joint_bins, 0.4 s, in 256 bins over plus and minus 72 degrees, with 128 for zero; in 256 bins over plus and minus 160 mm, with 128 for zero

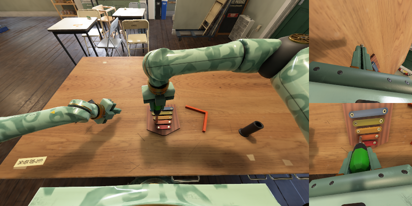R joints 104 17 -97 108 122 -100 112, 420 -16 172, 2 0 -100, 17 -98 0, 34. L joints 64 63 -83 124 52 -55 -41, 474 195 62, 51 -35 -79, 58 -54 61, 3. Torso joints 276. Base. Camera 166 -1 542, 60 -1 -80, -1 -100 0

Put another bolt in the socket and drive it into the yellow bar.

128 128 128 128 128 128 127 0 125 114 119 134 88 123 93 0 128 128 128 128
